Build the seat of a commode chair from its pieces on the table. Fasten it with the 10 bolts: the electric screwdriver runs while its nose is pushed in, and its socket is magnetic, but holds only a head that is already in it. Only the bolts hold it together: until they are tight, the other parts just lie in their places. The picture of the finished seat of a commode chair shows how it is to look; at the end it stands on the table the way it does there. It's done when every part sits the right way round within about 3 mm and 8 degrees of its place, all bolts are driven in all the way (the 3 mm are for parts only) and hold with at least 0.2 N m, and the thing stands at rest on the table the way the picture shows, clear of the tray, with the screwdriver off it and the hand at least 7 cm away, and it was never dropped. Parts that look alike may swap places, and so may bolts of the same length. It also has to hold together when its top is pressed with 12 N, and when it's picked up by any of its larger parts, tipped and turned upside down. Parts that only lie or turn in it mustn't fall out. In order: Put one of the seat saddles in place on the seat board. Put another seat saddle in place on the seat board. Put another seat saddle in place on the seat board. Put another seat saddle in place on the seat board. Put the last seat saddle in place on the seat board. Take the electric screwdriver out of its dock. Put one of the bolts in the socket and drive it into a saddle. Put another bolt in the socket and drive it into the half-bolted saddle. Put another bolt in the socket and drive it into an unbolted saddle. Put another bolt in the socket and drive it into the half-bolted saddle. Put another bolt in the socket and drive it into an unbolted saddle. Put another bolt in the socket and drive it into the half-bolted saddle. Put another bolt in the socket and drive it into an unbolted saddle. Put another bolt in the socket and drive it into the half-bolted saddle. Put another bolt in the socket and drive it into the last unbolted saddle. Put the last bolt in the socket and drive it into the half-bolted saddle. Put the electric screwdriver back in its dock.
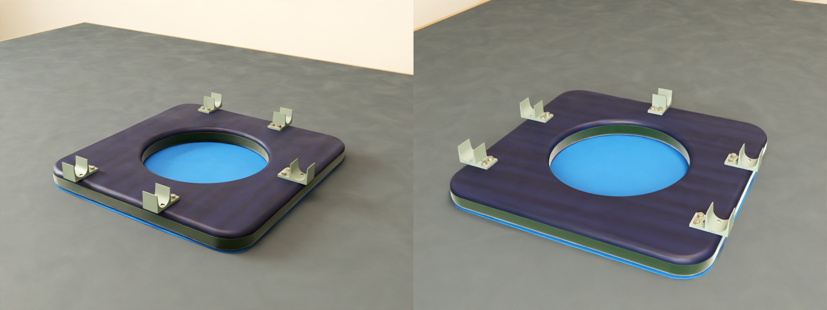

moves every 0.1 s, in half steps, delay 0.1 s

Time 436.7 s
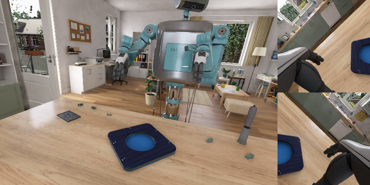C518 R477541447500600501469501405096t515488623i521606624m504606625e474528532 L575533424500600500531500595096t515512623i521394624m504394625e621538473

R500548500e494548498 L500550500e491552504
R500556500e494558498 L500558500e486562507
R500564500e493564496 L500562500e482570506
R500570500e489574495 L500568500500500500500e476578504
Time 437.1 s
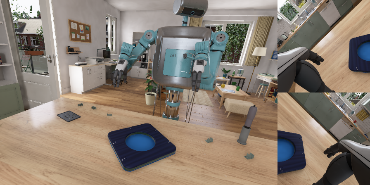C518 R477552447500600501469501405096t515488623i521606624m504606625e474538532 L575544424500600501531499595096t515512623i521394624m504394625e620549476

R500574500500500500500e486582492 L500574500e471588500
R500576500e478590488 L500576500e466600495
R500576500e471598486 L500578500e462610488
R499576502e465606482 L500582500500500500500e459618476
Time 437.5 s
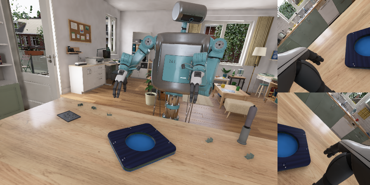C518 R477568446500600502469502405096t515488623i521606624m504606625e476550534 L575559423501600502530498595096t515512623i521394624m504394625e619561481

R499574502e460612479 L501588498502500501500e459628466
R499570502e453616475 L501588496502500501500e458634458
R499562502e448618471 L501582496502500501500e455640453
R499556504e442616470 L501574498e452640448
